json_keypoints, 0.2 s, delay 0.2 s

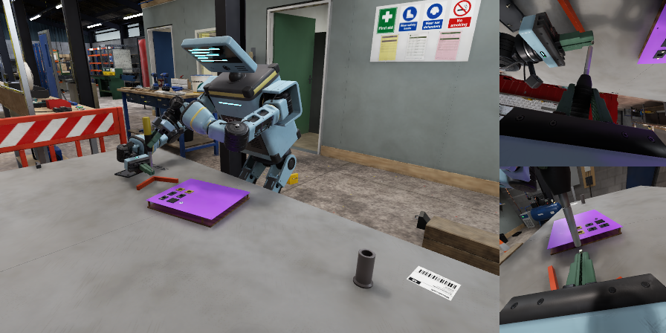R 615 -29 70, -12 96 -24, 99 13 0, 2. L 613 -20 200, 70 -13 -70, 18 98 0, 30. Base. Camera 1184 1174 523, -66 -68 -32, -71 70 0
{"right": {"points": [630.0, -144.1, 98.8, 604.3, -30.0, 69.9, 625.9, -27.2, 70.0]}, "left": {"points": [529.0, -4.3, 284.1, 617.7, 4.8, 200.0, 608.7, -44.3, 200.0]}, "base": [0.0, 0.0, 0.000]}

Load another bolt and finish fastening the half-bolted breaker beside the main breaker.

{"right": {"points": [629.8, -144.1, 98.9, 605.0, -29.8, 70.0, 624.9, -27.2, 70.1]}, "left": {"points": [529.3, -1.5, 278.5, 615.4, -7.0, 194.4, 611.8, -26.9, 194.4]}, "base": [-0.1, 0.2, 0.000]}
